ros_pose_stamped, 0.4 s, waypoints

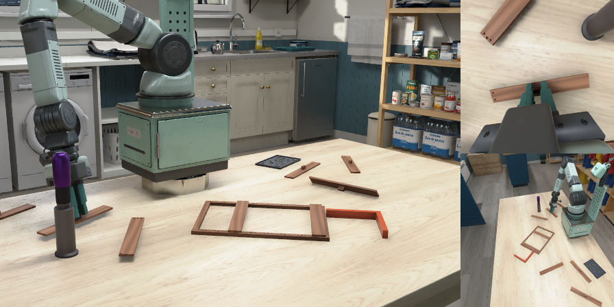R 139 -358 795, 22 9 -97, 37 -93 0, 17. Camera 1345 -840 1243, -77 59 -24, 61 79 1
pose: {position: {x: 0.1391, y: -0.3579, z: 0.7945}, orientation: {x: -0.975, y: -0.187, z: -0.119, w: 0.023}}
gripper: {position: 0.0169}

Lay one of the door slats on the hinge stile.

pose: {position: {x: 0.1742, y: -0.3283, z: 0.8518}, orientation: {x: -0.994, y: -0.009, z: -0.050, w: 0.094}}
gripper: {position: 0.0116}
